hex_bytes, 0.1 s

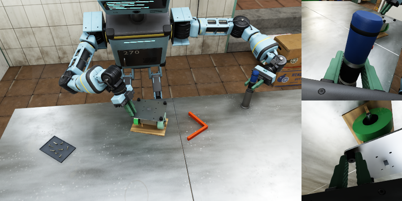R -110 813 809, 37 91 -20, 44 1 90, 15. L 484 795 965, -80 25 -55, -57 -1 82, 31. Base. Camera 948, -2 67 74, 100 3 0

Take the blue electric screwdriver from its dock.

7FC7FD817800800800FFF800800800800800800FF0800800800
